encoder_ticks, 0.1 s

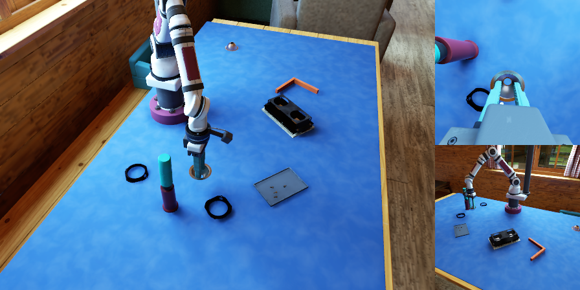R joints 52 35 107 -12 43 115, 239 -312 72, 0 -1 -100, -3 100 -1, 25. Camera 486 -901 814, -22 67 -71, 95 31 0
2645,2448,3268,1915,2541,3355,25

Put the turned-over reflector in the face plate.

2586,2423,3271,1909,2573,3345,30
